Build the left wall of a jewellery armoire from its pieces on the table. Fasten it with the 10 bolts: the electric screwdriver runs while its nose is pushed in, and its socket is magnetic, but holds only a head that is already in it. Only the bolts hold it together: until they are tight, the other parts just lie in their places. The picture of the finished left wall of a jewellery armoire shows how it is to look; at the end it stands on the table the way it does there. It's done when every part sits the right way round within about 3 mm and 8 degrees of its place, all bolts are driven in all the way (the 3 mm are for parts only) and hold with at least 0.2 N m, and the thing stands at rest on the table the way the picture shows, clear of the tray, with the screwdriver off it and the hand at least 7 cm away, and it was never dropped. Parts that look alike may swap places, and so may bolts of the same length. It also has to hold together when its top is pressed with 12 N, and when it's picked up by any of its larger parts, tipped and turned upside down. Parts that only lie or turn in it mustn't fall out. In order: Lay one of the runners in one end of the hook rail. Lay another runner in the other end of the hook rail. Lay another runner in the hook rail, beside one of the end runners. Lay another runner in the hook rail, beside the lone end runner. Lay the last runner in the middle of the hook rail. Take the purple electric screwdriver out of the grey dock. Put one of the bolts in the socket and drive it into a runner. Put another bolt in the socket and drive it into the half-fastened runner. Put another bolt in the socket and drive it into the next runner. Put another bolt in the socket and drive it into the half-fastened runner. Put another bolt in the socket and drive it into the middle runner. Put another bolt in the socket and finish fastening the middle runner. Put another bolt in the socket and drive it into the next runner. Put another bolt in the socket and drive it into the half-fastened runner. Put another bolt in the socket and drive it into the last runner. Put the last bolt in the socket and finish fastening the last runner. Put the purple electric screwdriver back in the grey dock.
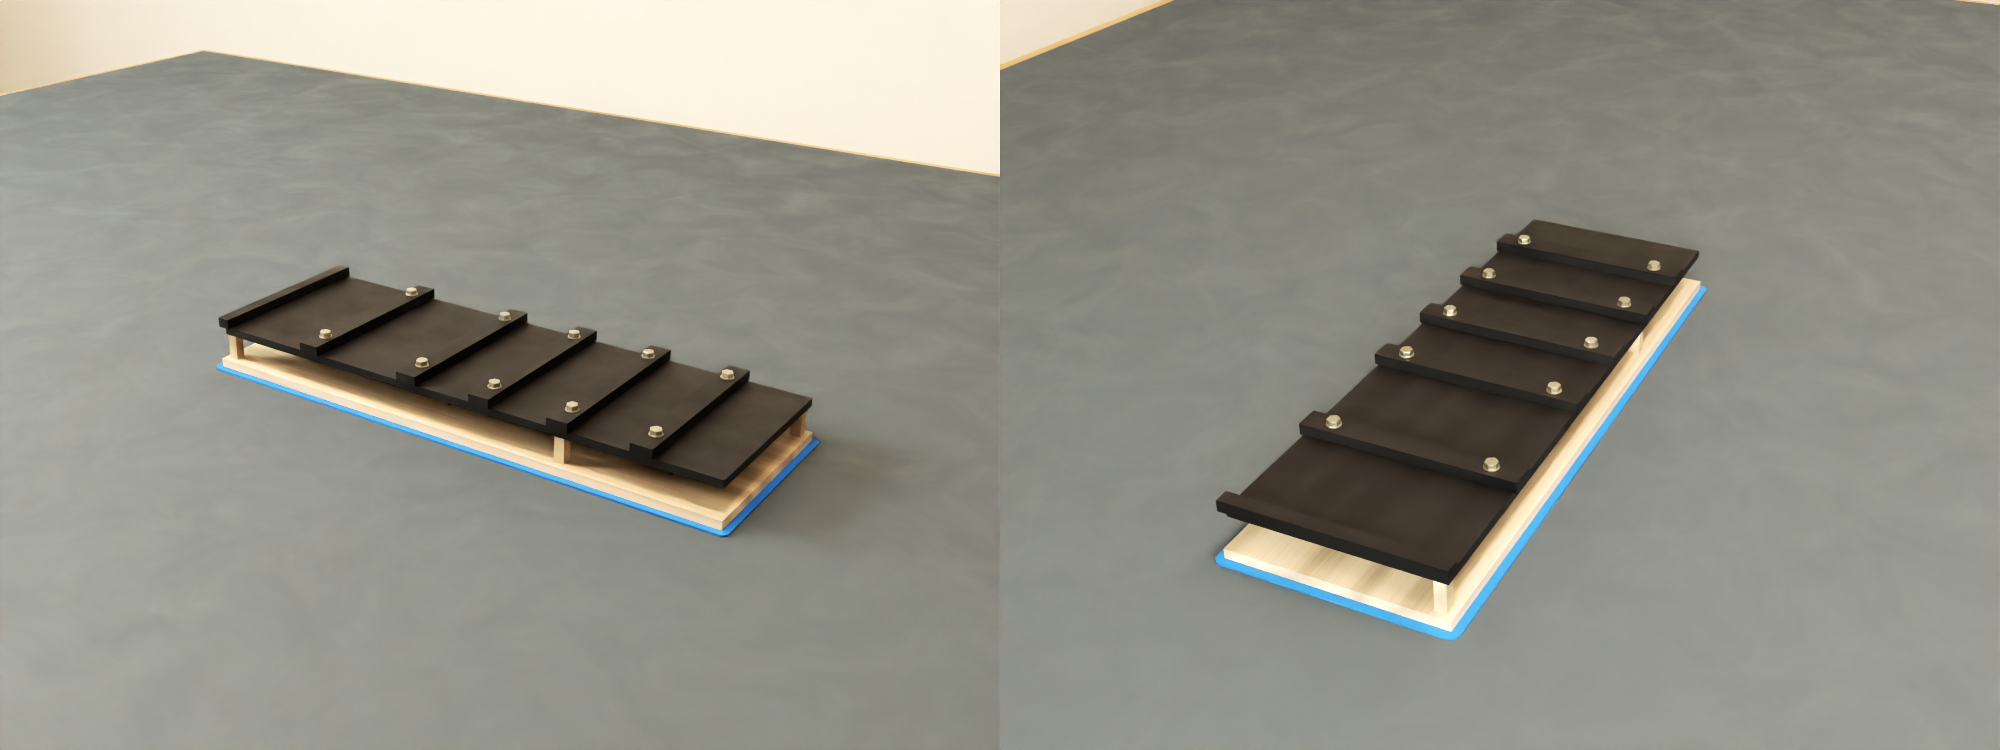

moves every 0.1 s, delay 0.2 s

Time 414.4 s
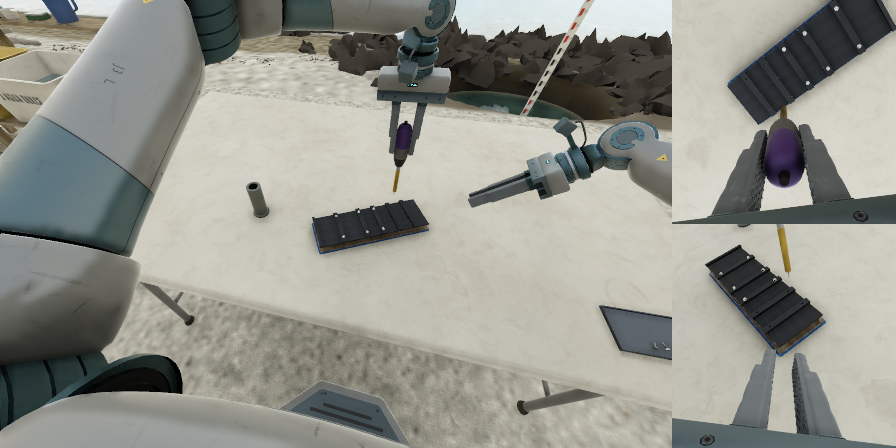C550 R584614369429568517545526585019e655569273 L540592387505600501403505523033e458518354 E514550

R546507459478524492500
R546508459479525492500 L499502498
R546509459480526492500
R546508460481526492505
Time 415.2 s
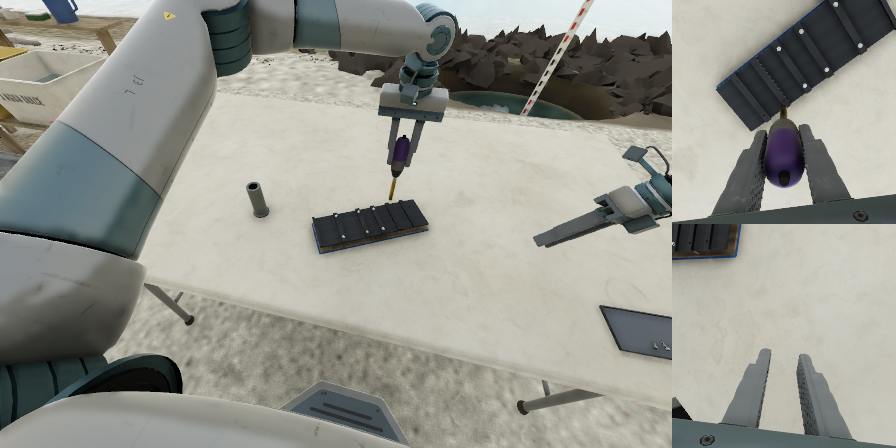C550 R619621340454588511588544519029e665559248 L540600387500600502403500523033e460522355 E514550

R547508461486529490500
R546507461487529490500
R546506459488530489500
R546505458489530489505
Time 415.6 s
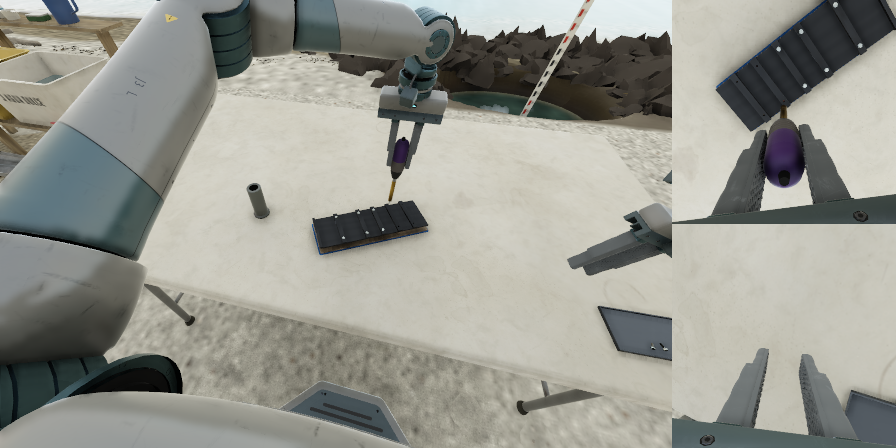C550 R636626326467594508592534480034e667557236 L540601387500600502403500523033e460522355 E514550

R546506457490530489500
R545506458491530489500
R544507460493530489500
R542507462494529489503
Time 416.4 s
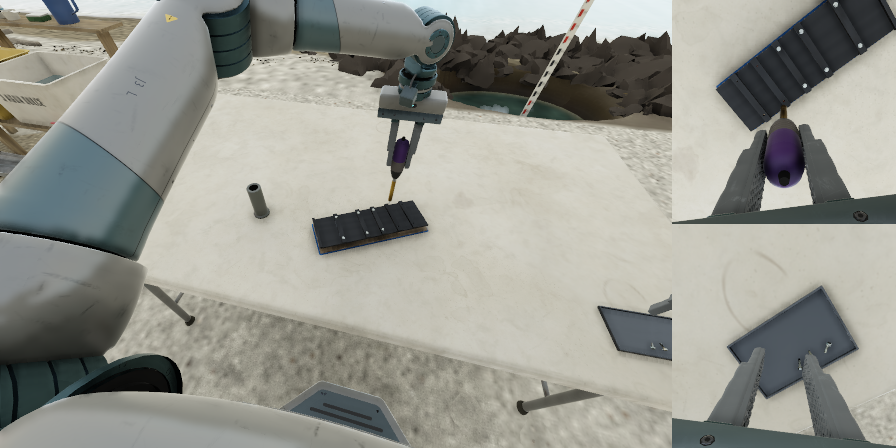C550 R668631299495600501558504419042e667554214 L540601388500600502403500523033e460522356 E514550

R512514489
R507511492
hold
hold
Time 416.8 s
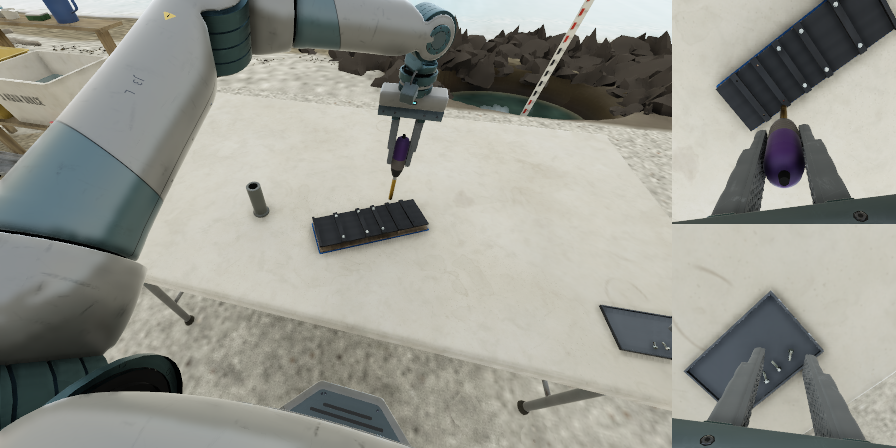C550 R675635293499600499549500413042e666554209 L540600388500600503403500523033e460522355 E514550

R499499499
hold
hold
hold
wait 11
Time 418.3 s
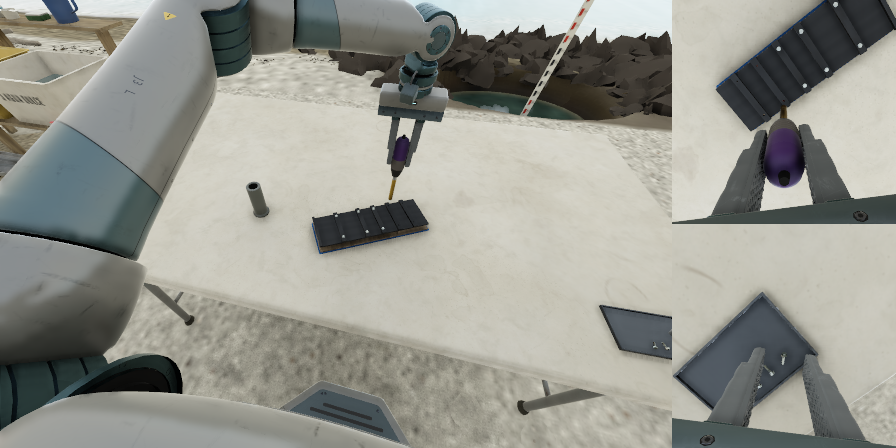C550 R677638292499600499548500412042e666554209 L540600388500600502403500523033e460522355 E514550

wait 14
R499500500500500500469 L498499498
R499502500500501499500 L497500495
R499504500 L496501494
R499506500 L496502494e501499499
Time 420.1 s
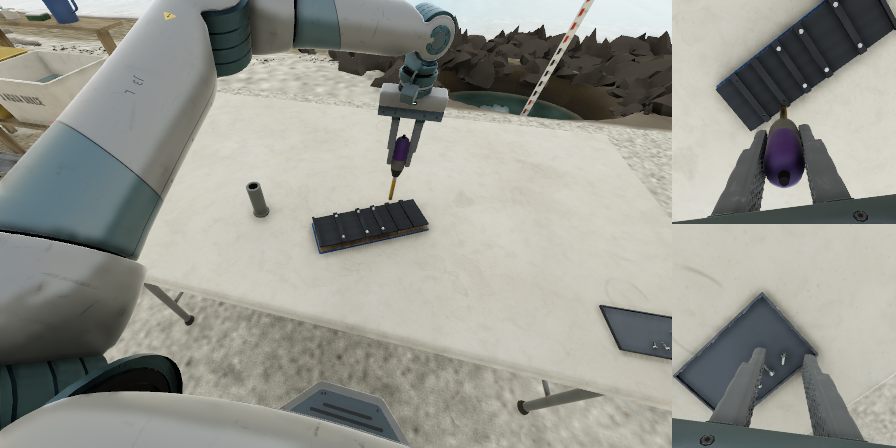C550 R677638292499600499548500412040e666554209 L540600388500600502403500523033e460522355 E514550

R499507499500501500500 L497502496
R500507500 L498503497
R500506500 L499502498
R499506500 L498502499
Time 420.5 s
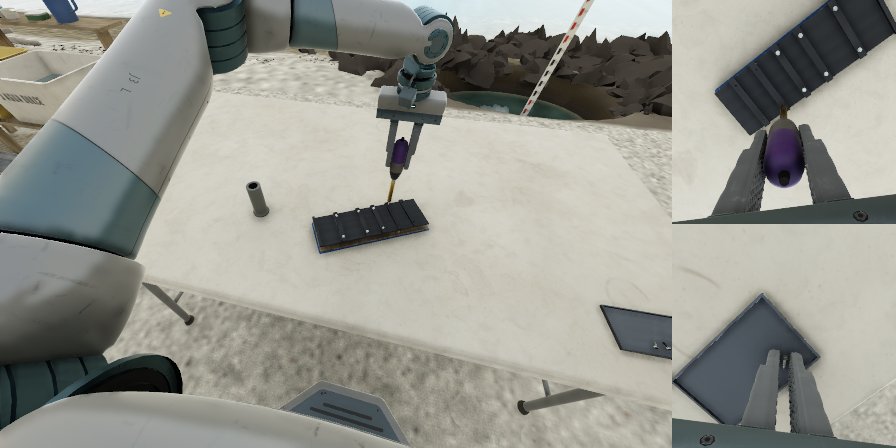C550 R677640292500600499547499412011e666554209 L539601386500600503403500523033e459520355 E514550

R499505499 L498502499
R499503499 L498503498
R499502499 L499503498
R499501499 L499502498
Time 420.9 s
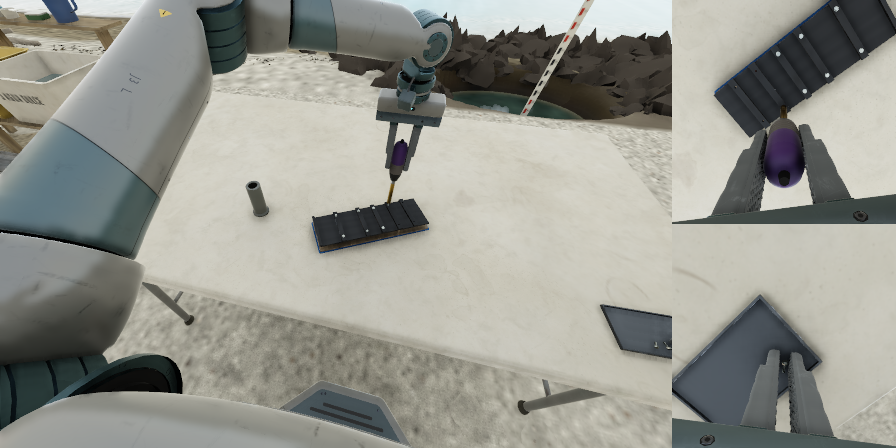C550 R677642292500600499547500412011e666555210 L539602386500600503403500523033e458521355 E514550

R499500499500500500489
hold
L500500499
L500500500
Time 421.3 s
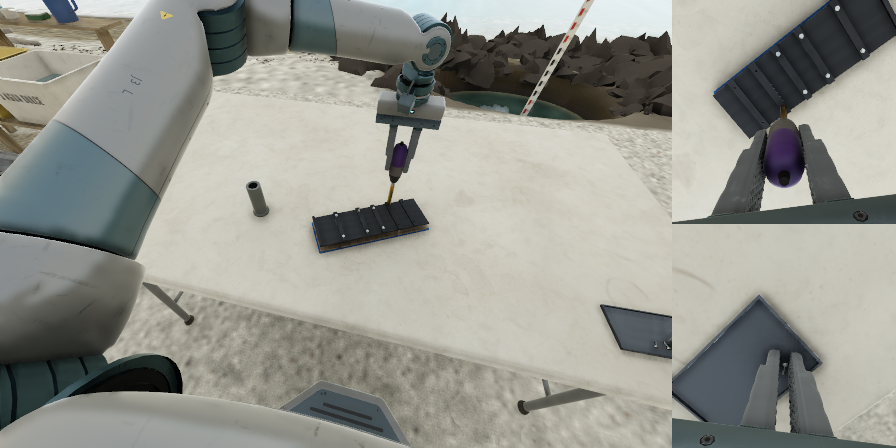C550 R677643292500600499547500412011e667555210 L539603386501600503403500523033e458521356 E514550

R500500501 L500500501
R501499507 L499500502
R502499512e502500515 L498500501500500500500
R502499515 L496500500
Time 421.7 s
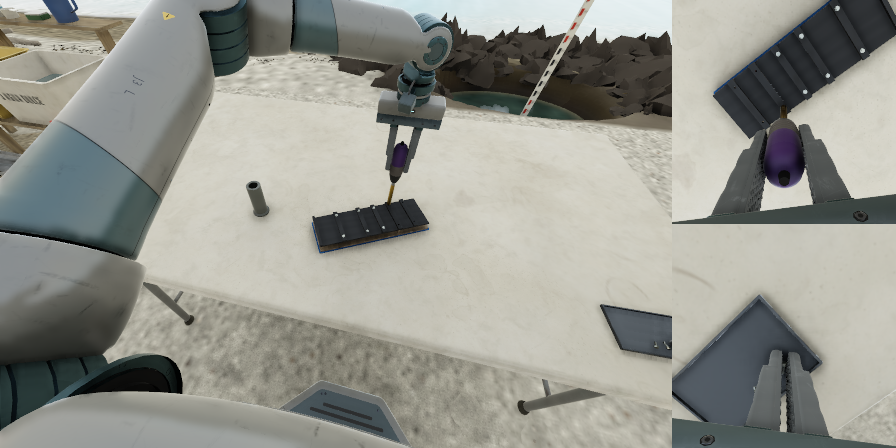C550 R677643292500600499547500412006e667555210 L539603386500600503403500523033e459522356 E514550

R501500511 L496500499
L496500498
R499500503501500499515 L497500497
R499500501501500500505 L498500497
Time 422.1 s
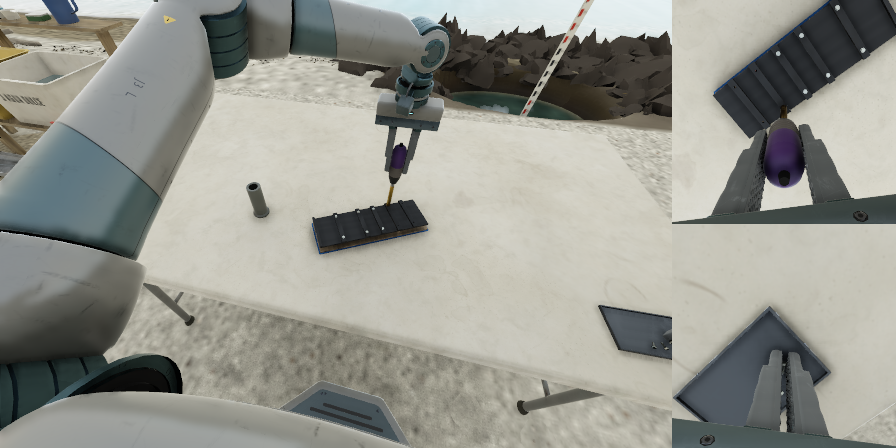C550 R678644296499600499547499412006e667556214 L538604386501600502403500523033e458523356 E514550

L499500497
R499500499500500500500 L500501498
R497500498 L500501499
R493499496
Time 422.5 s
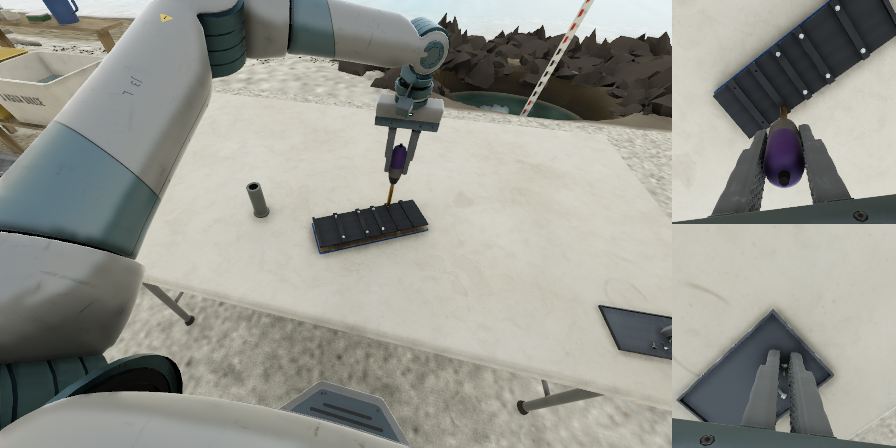C550 R678644297500600500547500412011e667556215 L538604386501600503403500523033e458522356 E514550

R490499494
R488498494
R491499495
R495499497
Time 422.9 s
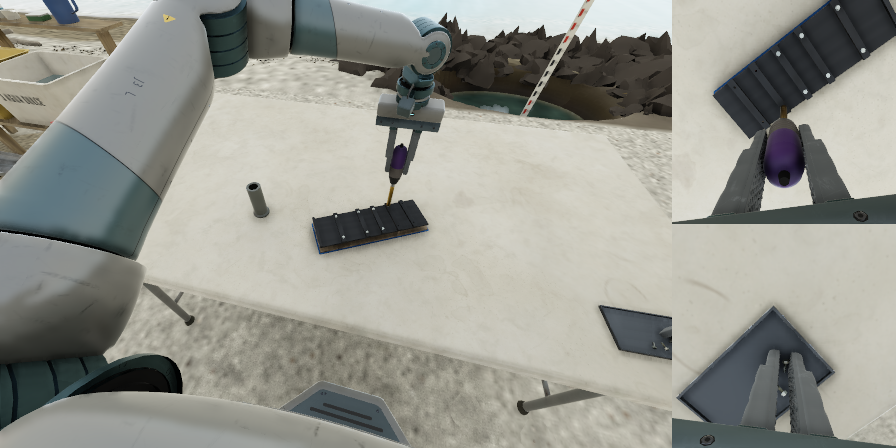C550 R676644296500600500547500412011e667556214 L539604386500600503403500523033e458522356 E514550

hold
hold
R499499499500500500489
hold
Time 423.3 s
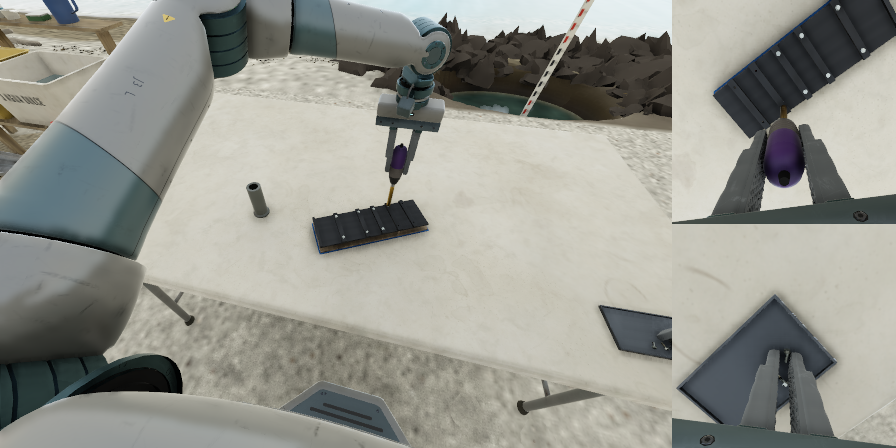C550 R674644295500600500547500412011e667555213 L539604386501600503403500523033e458522356 E514550

hold
hold
hold
hold
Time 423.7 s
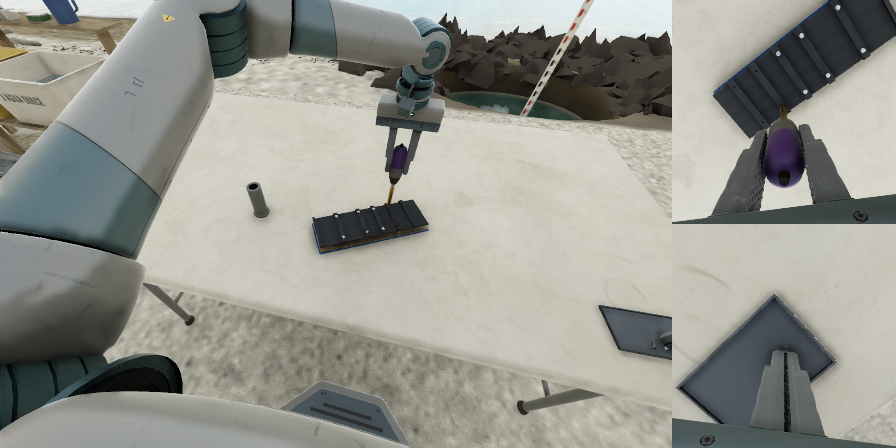C550 R674644295500600500547500412002e667555212 L539604386501600503403500523033e459522356 E514550

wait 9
R499498499 L499501499
R499492499
R499484500500499500500 L500501500
R495471502500497501500 L500502499
R489462506500494502500 L500504499
R477462517501487505500 L499505499
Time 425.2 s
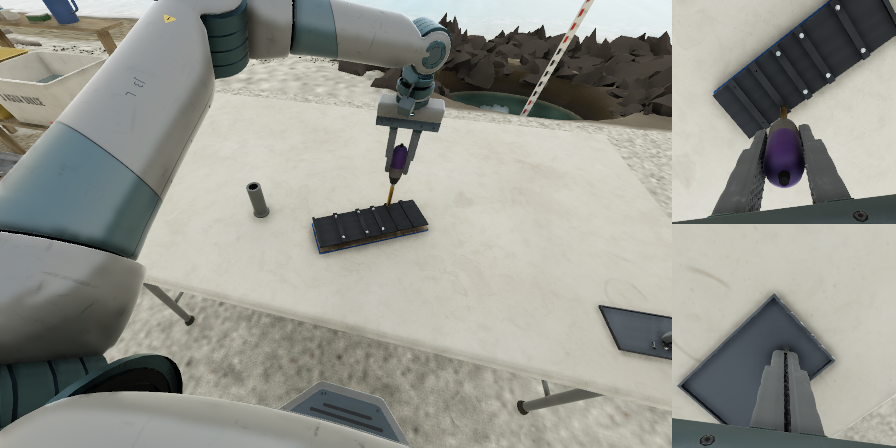C550 R674643295500600500547500412002e667555212 L539605386500600503403500523033e459522356 E514550

R465470528503479508500 L499505499
R456482537504474510500 L499505500
R451492540505471511500e502501535
R449495539507471511500 Le503505500
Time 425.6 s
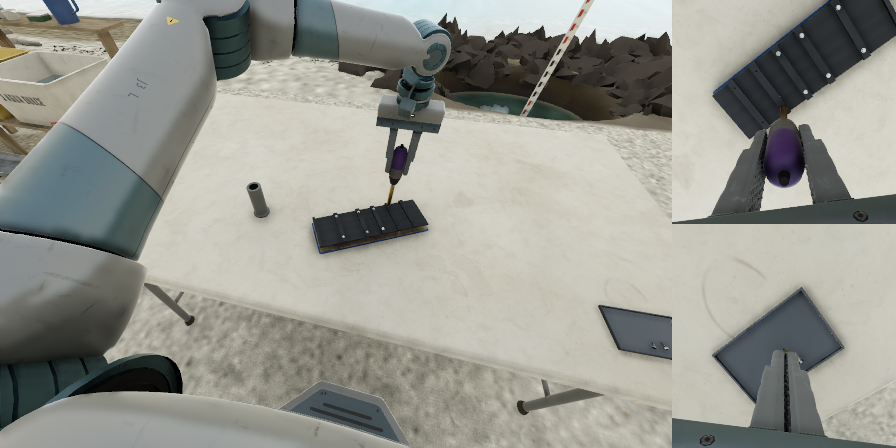C550 R670631299496600501556503417002e667554215 L539605386500600503403499523033e459523356 E514550

R448495538508470511500e501501534 L499504499
R448495537509471510500
R449494538510471510500
R448498537511472510500 L499503499
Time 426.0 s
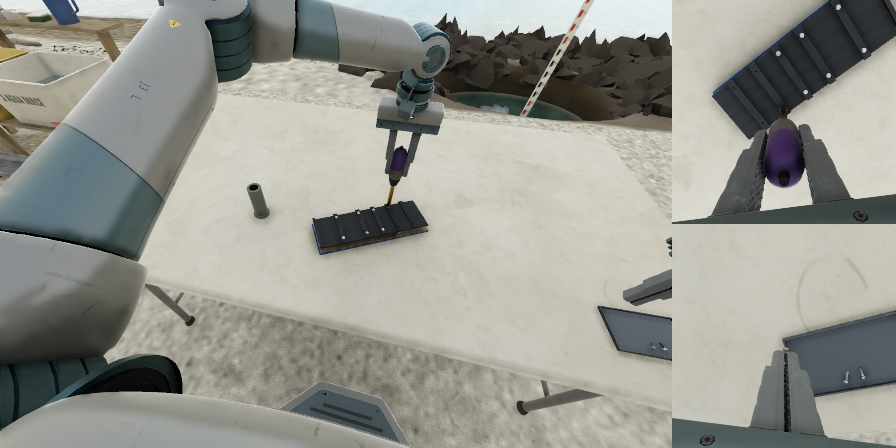C550 R651628313481598504582518445002e668556226 L539606386500600502403499523033e459523356 E514550

R448499537512472510500e497506534
R449498537514472509500 L499503499
R451497537515472509500
R451496538515473509500 L499503500
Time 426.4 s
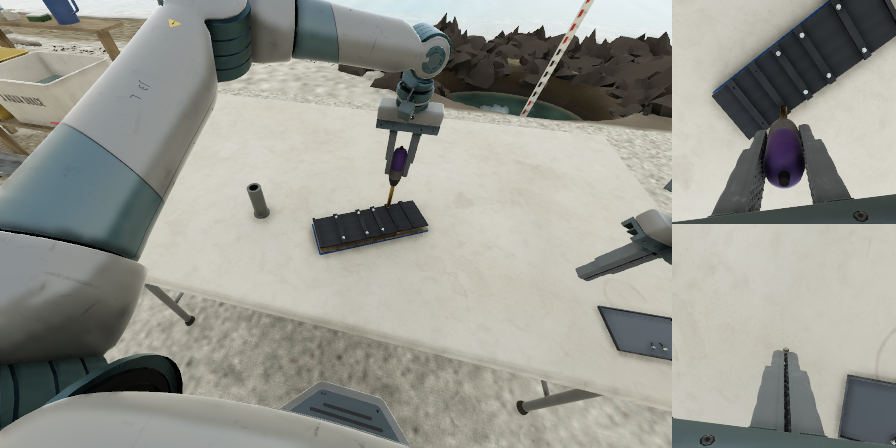C550 R636628325469595506592531474002e667558238 L539606386500600503403499523033e459524356 E514550

R450497538516474509500
R450496538517474509500
R449495536518475508500
R449494536519475508500e488513535 L499499499
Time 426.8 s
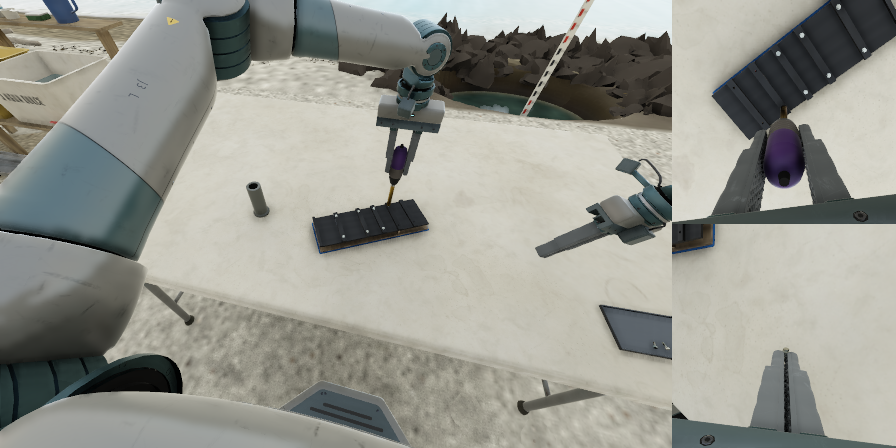C550 R616626340455589510589543516002e665560250 L539605386500600502403500523033e459523356 E514550

R448494536520476508500 L499497500
R449494536521476507500 L499497500
R451494537521477507500
R451495538522478507500
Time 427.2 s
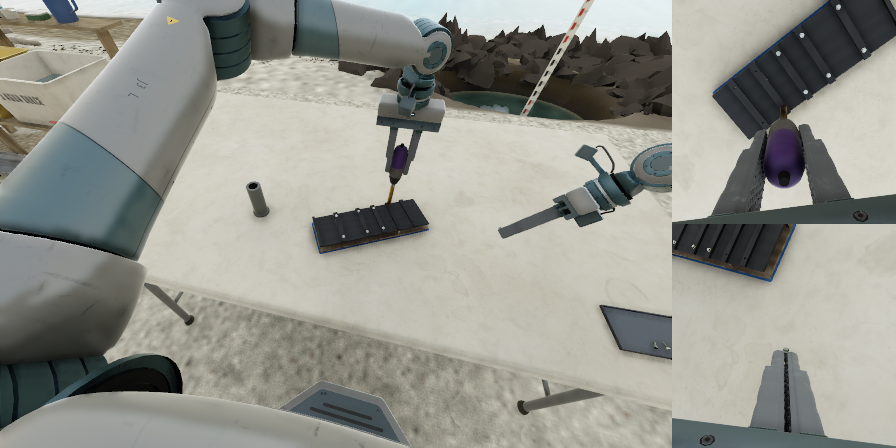C550 R599624352443581512573544552002e661564262 L539605386500600502403499523033e459523356 E514550

R450496538523479507500
R451495536524480507500
R454494535523481506500
R459494531521484506500
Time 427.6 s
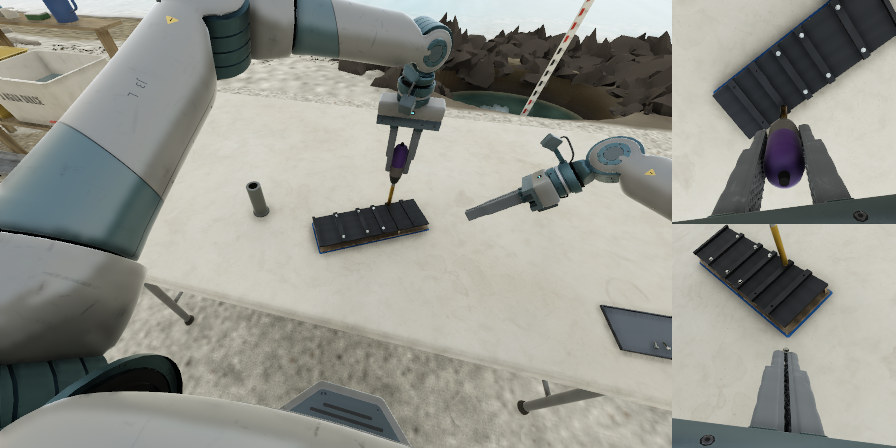C550 R582623365432572515551533579002e654571274 L539604386500600502403500523033e459523356 E514550

R463494527519486505500e478516527
R469496521516490504500
R476496517513492503500 L500499499
R483497512509495502500
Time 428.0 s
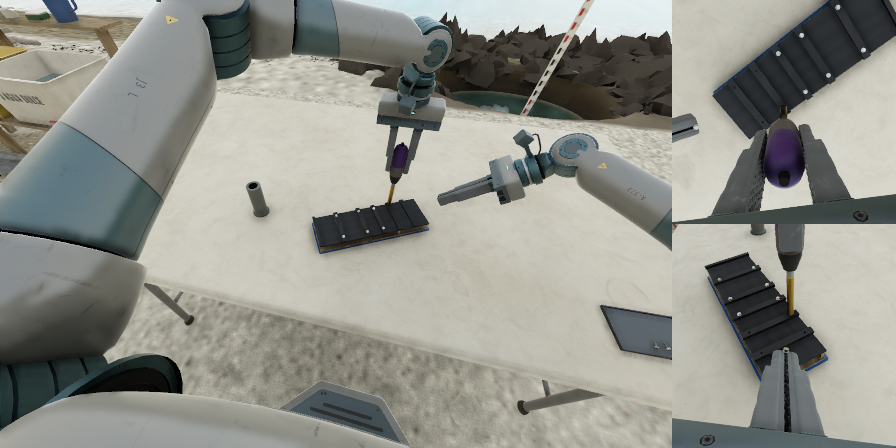C550 R568621376424563516533515593002e646579284 L539604386500600502403500523033e460523356 E514550

R489498507506496501500
R493499503
hold
hold
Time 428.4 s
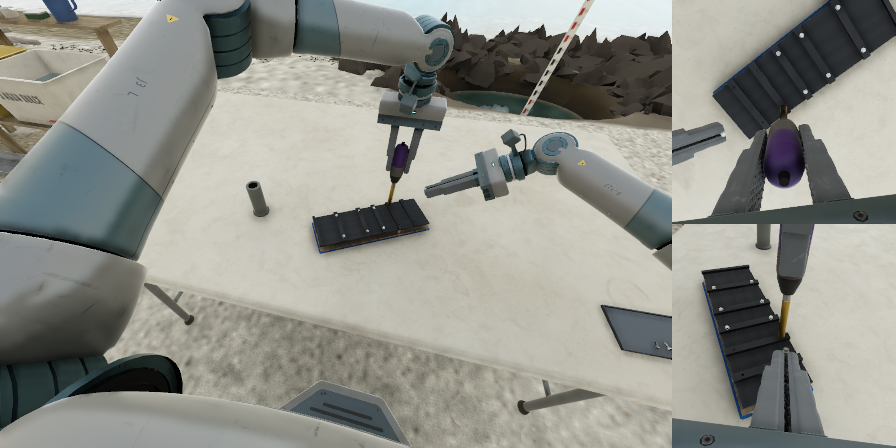C550 R560620382420557518523502597002e642581289 L539604385500600502403499523033e460522355 E514550

hold
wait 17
L498501499
L498502499
L498504499
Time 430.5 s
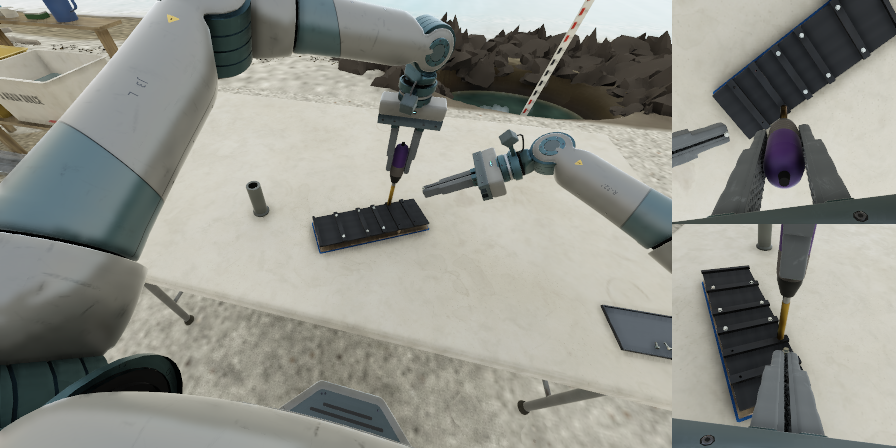C550 R560620382420557518522501598002e641581289 L539604386499600502403499523033e460522355 E514550

hold
L499505499
hold
hold
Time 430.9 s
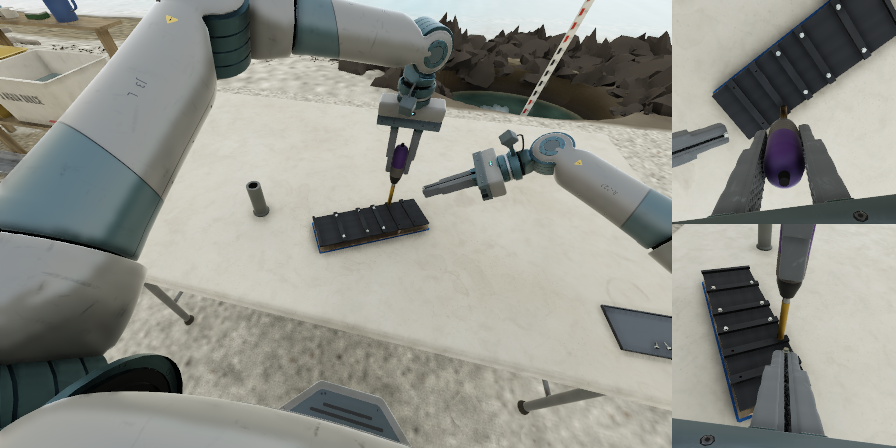C550 R560620382420557518522501598002e642581289 L539604386500600503403499523033e460522356 E514550

L499504499
hold
hold
hold
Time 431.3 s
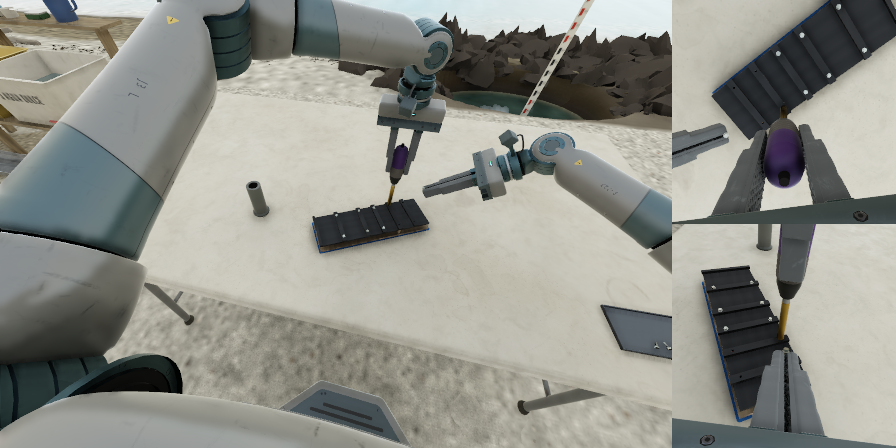C550 R560620382420557518522501598002e641581289 L539605386500600503403499523033e460523356 E514550

hold
hold
hold
L499504499
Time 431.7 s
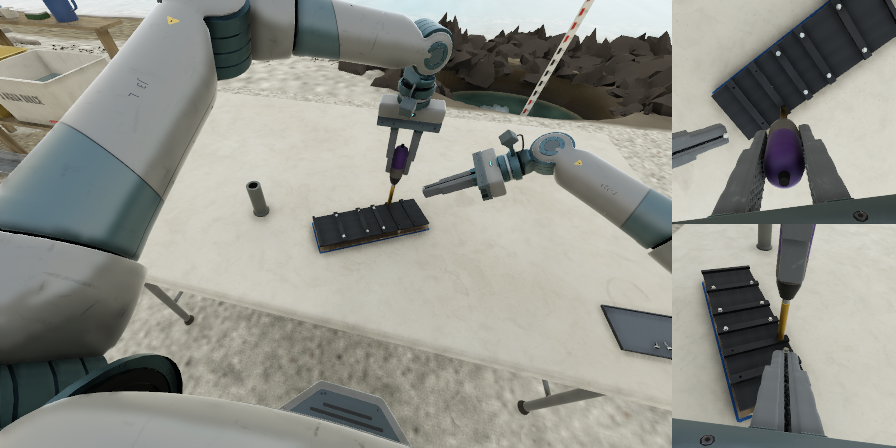C550 R560620382420557518522501598002e641581289 L539605386500600503403499523033e460523356 E514550

hold
hold
hold
hold
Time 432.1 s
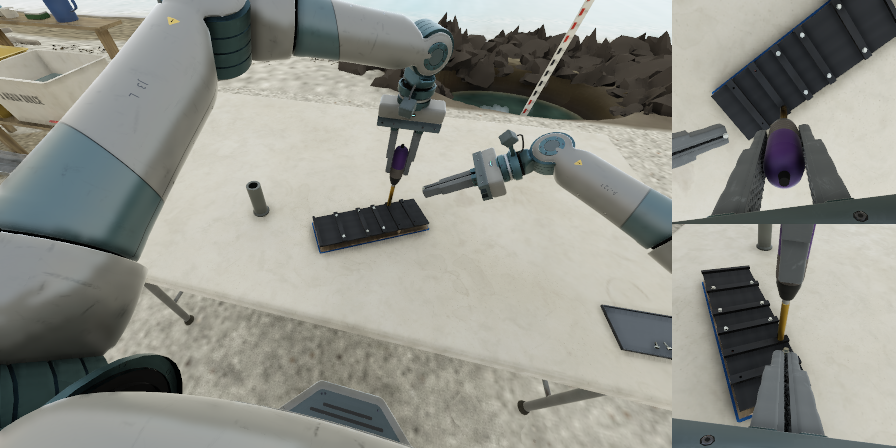C550 R560620382420557518522501598002e641581289 L539605386500600503403499523033e460523356 E514550

L498503499
hold
hold
hold
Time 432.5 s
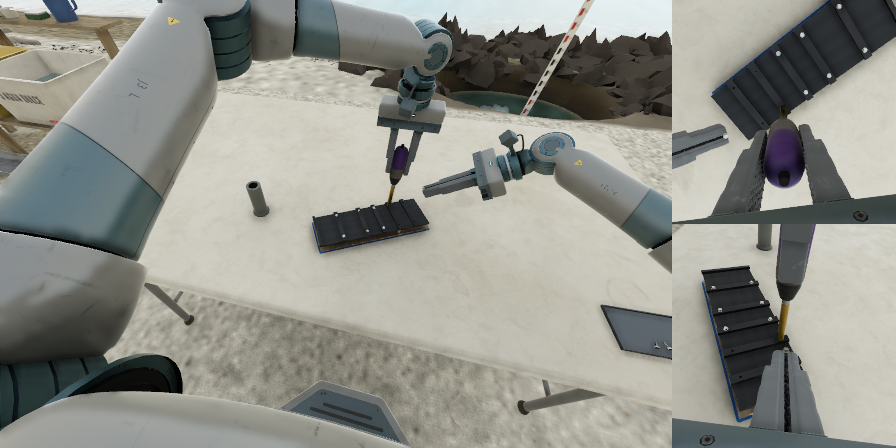C550 R560620382420557518522501598002e641581289 L539605385500600503403499523033e460523356 E514550

hold
L499503499
hold
hold
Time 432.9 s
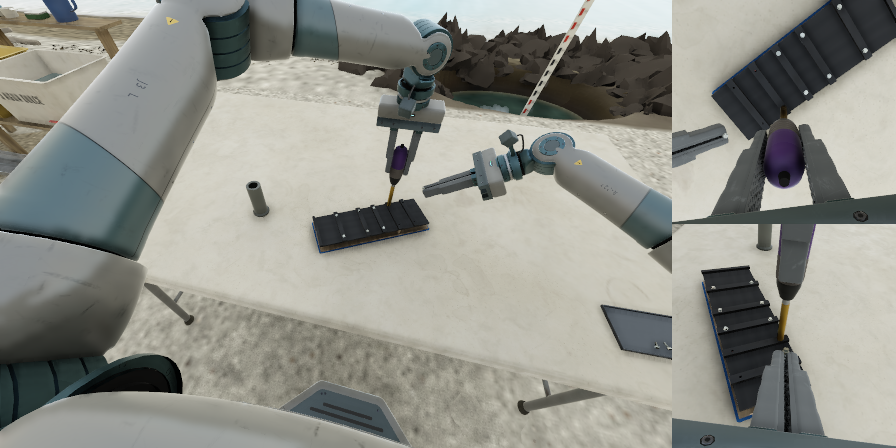C550 R560620382420557518522501598002e641581289 L539605385500600503402500522033e459523356 E514550

hold
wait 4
L496501499499500497500
L493499500499500494500
L487499501497500489500
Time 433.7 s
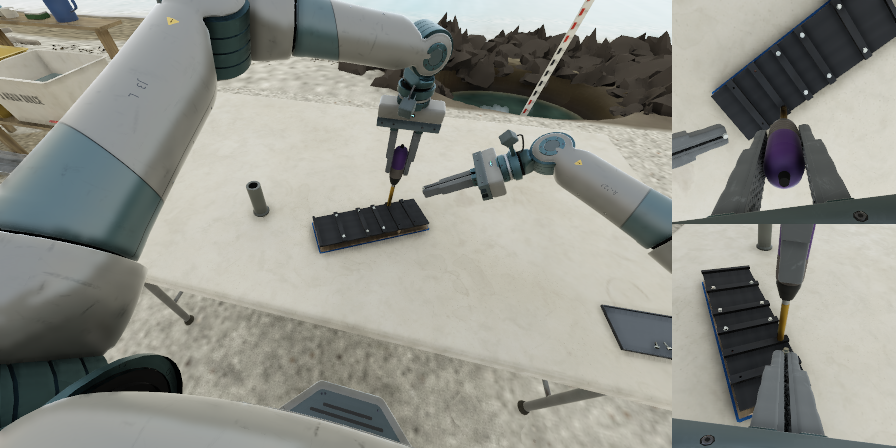C550 R560620382420557518522501598002e641581289 L539605385500600503403499523033e460523356 E514550

L483500502496500485500e454511507
L479502503495500482500
L478504503495500481500
L478505503495500481500
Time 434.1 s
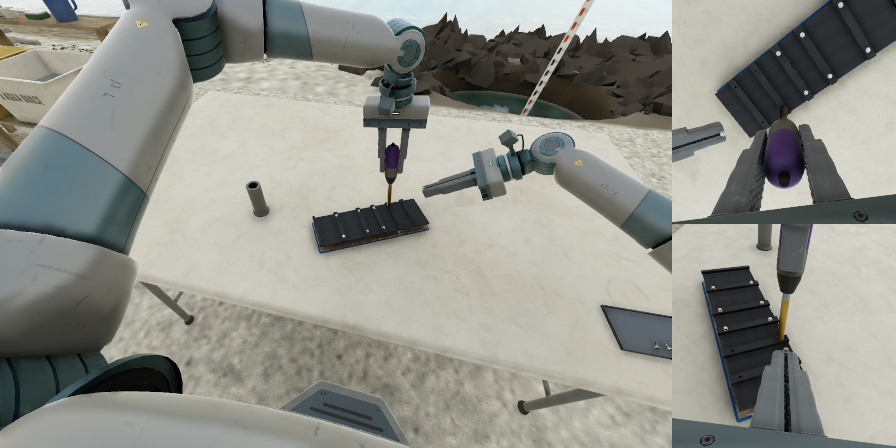C550 R560620382420557518522501598002e641582289 L535605386513599500403513522033e449524357 E514550

L480504503495500482500
L486498502496500488500
L493488500
L500472498
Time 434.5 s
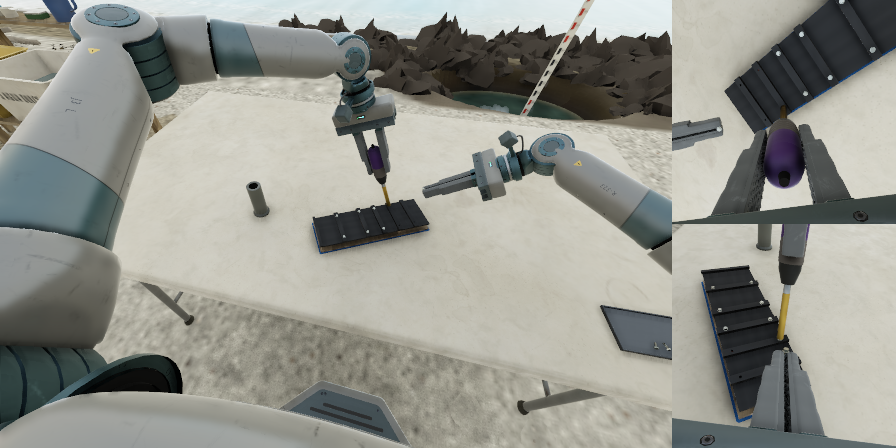C550 R560621382420557518522501598002e642582289 L528607388536593495409536521033e428533358 E514550

L505459498500500499500e505482497
L512451498500500497500
L519449500499500495500
L525454500499500494500
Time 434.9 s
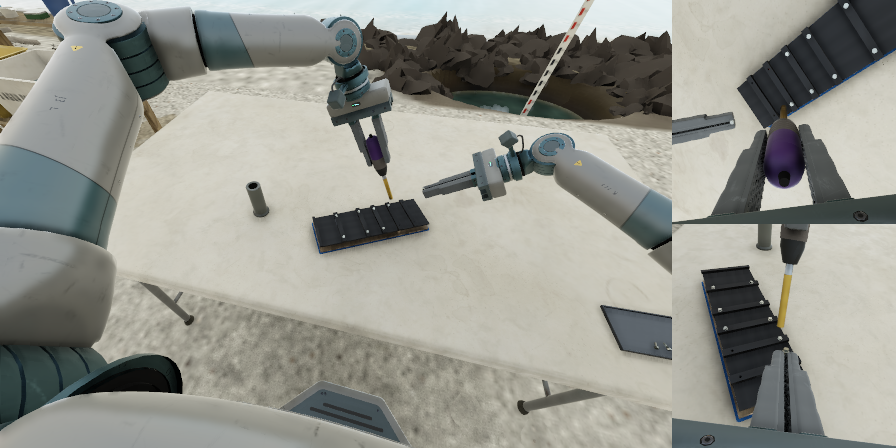C550 R560620382420557518522501598002e642581289 L528597387539592494410539520033e424531357 E514550

L529463500499500494500e521491501
R500499499 L528483499499500496500
L524500499500500497500
L516511498
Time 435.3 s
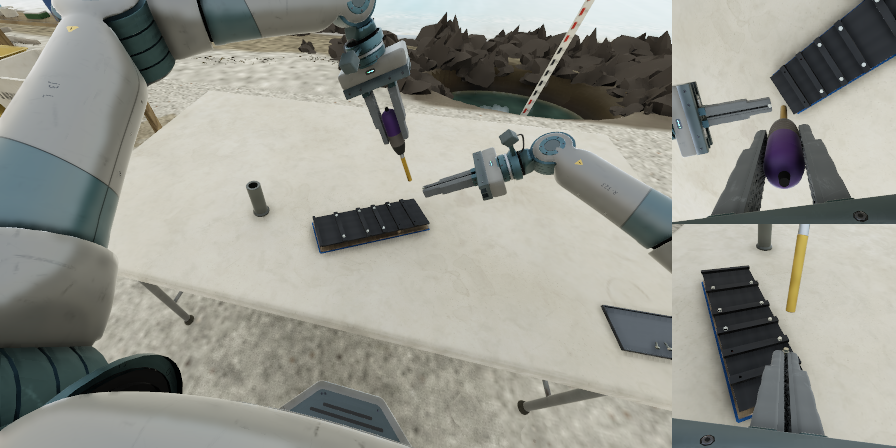C550 R560620382420557518522501598002e642581289 L537583388544589492413545520033e429526356 E514550

L508510498
L503505498
hold
hold
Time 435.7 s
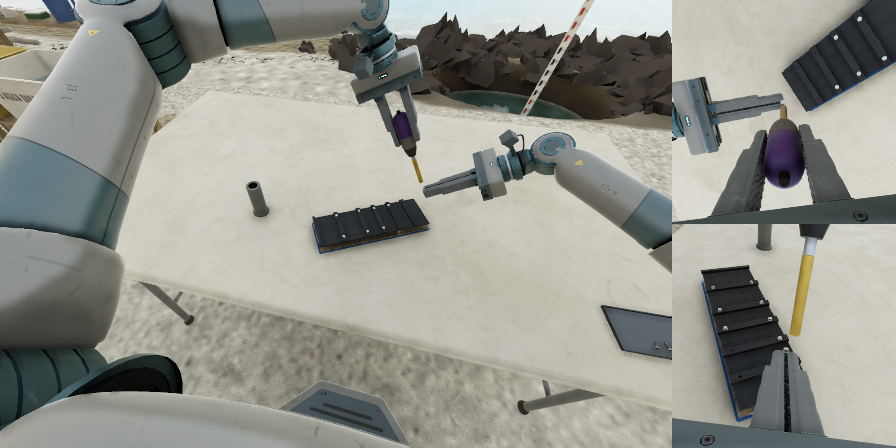C550 R560620382420557518522501598002e642581289 L543585388546589492414546520033e434527357 E514550

hold
hold
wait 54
R499499499500500500505
R498497501
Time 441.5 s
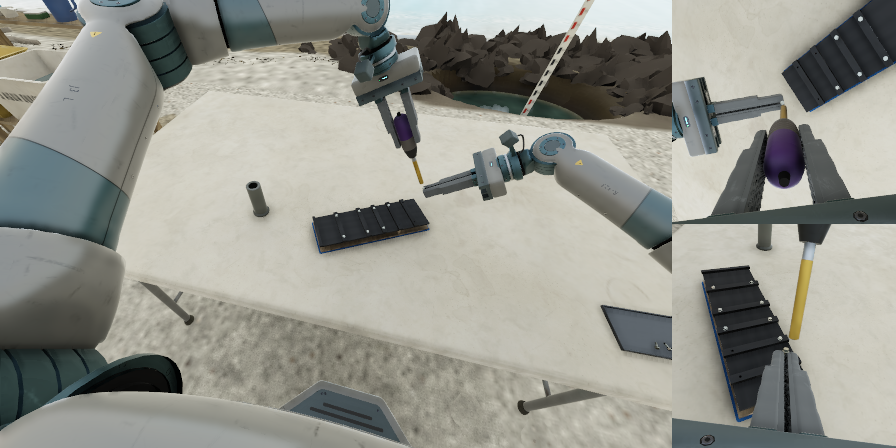C550 R560620382420557518522501598002e642581289 L543586388546589492414546520033e434527357 E514550

R497496503
R496494504
R495494503
R496493501
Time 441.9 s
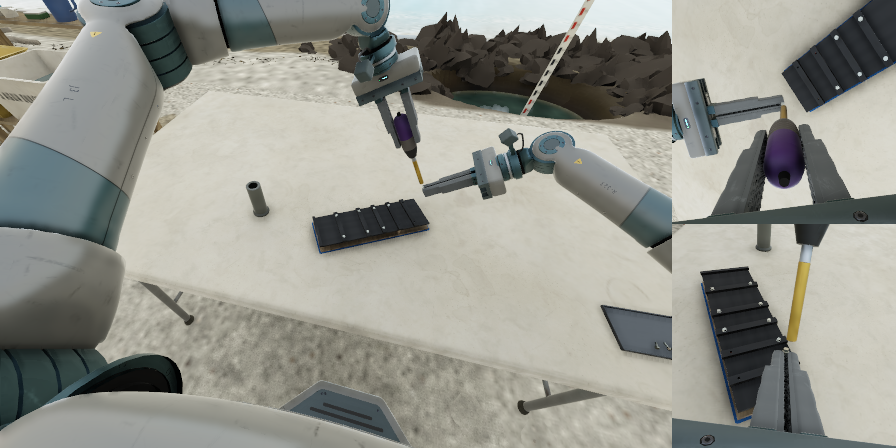C550 R560620383420557518522501598002e641581290 L543586388546589492414546520033e434527357 E514550

R497494500
R498495500
R499496501
R498497500
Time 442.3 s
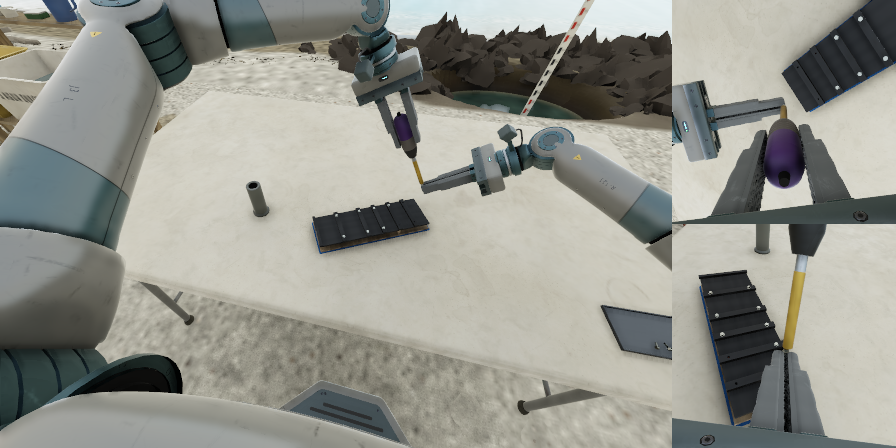C550 R559618383420557518522501598002e641580291 L543586387546589492414546520033e434527357 E514550

R498498499
R498498497
R498498496501500500500
R499498497 L499498499500500499500
